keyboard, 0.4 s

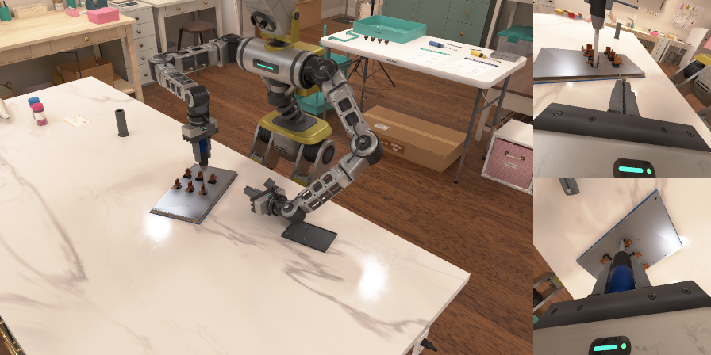R -211 758 1299, 1 100 -2, -71 0 -71, 31. L -62 864 1251, -67 13 73, 73 0 68, 2. Base. Camera 1683, 0 54 84, 100 0 0

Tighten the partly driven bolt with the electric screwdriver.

R> d1 r4 s1 x31 L> x1
